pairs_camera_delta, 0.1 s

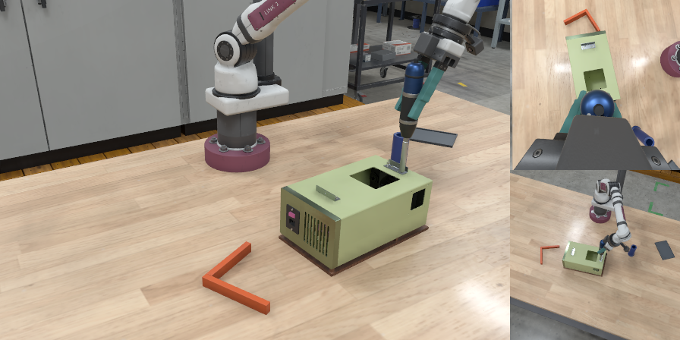R 286 -114 991, -39 88 28, -33 -42 85, 33. Camera 583, 0 -90 -44

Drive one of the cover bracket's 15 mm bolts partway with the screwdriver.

position x=+0 y=-5 z=-2 rotation rx=+0.1 ry=-0.1 rz=+0.4 grip=-33
